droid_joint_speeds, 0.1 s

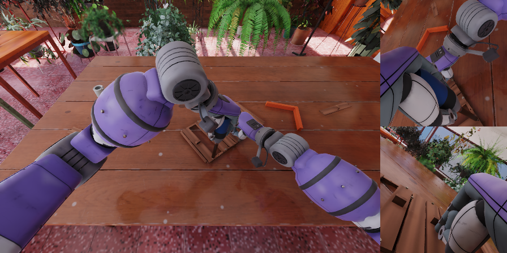R joints 42 47 -32 109 32 -21 14, 552 -152 26, 47 27 -84, 73 42 54, 0, tips 21 44 81, 18 47 124, 6 44 75, -10 40 66. L joints 83 14 -52 118 50 -95 17, 428 -76 158, 0 4 -100, -50 87 3, 27, tips 16 -27 124, 21 -70 125, 4 -68 124, -12 -65 121. Torso joints 364. Base. Head 0 50. Camera 183 0 478, 64 0 -77, 0 -100 0

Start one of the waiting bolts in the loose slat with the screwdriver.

[0.00, 0.00, 0.00, 0.00, 0.00, 0.00, 0.00, 1.00, 0.000, 0.000, 0.000, 0.000, 0.000, 0.000, 0.000, 0.000, 0.000, 0.000, 0.000, 0.000, -0.04, 0.01, -0.03, -0.01, -0.04, 0.04, -0.02, 0.87, 0.000, 0.000, 0.000, 0.000, 0.000, 0.000, 0.000, 0.000, 0.000, 0.000, 0.000, 0.000, 0.000, 0.000, 0.000, 0.00, 0.00, 0.00]
